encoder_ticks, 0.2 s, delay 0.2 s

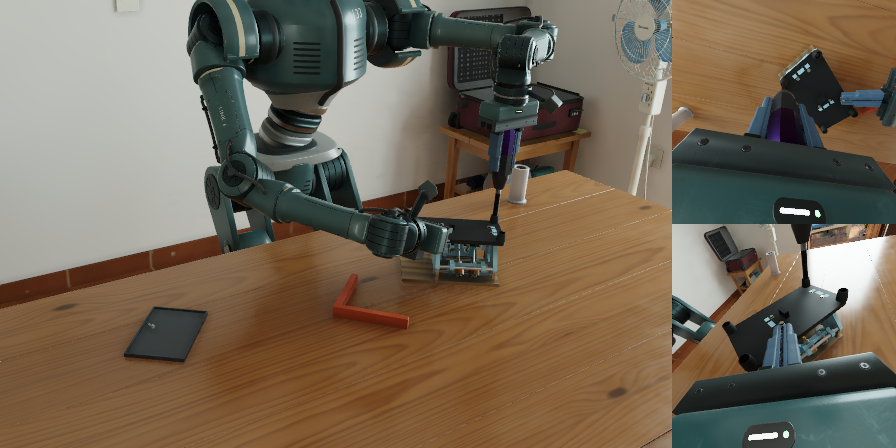R joints 44 12 -39 56 -74 88 -91, 481 12 104, -35 89 -30, 93 37 0, 2. L joints 90 38 -85 96 -90 95 59, 480 158 215, 0 0 -100, 0 -100 0, 32. Torso joints 381. Base. Camera 1435 -905 688, -74 53 -40, 57 82 4
2553,2184,1603,2685,1208,3047,1017,2,3068,2477,1084,3143,1025,3129,2715,32,381,0,0,2048

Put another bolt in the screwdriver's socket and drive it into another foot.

2553,2185,1601,2685,1206,3046,1019,0,3076,2479,1090,3143,1035,3138,2714,0,380,0,0,2048
